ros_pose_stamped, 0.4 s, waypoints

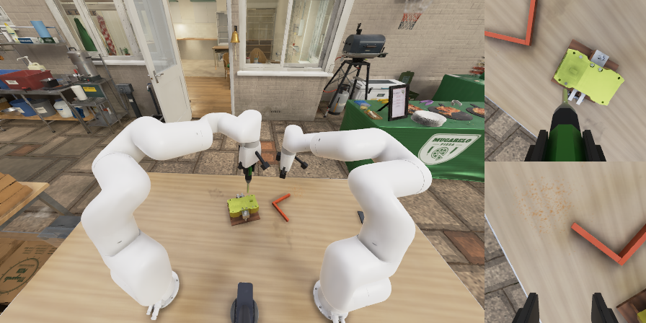R 584 -200 168, 0 -1 -100, -94 35 0, 50. L 480 -1 284, 1 1 -100, -71 70 0, 32. Camera -76 4 816, 75 4 -66, 5 -100 0
right_pose: {position: {x: 0.5839, y: -0.2001, z: 0.1685}, orientation: {x: 0.569, y: -0.822, z: 0.001, w: 0.003}}
right_gripper: {position: 0.0500}
left_pose: {position: {x: 0.4798, y: -0.0006, z: 0.2839}, orientation: {x: -0.385, y: 0.923, z: 0.001, w: 0.006}}
left_gripper: {position: 0.0320}

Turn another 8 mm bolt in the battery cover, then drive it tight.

right_pose: {position: {x: 0.5838, y: -0.2002, z: 0.1686}, orientation: {x: 0.569, y: -0.822, z: 0.001, w: 0.003}}
left_pose: {position: {x: 0.4750, y: -0.0039, z: 0.2807}, orientation: {x: -0.386, y: 0.923, z: 0.000, w: 0.007}}
left_gripper: {position: 0.0216}
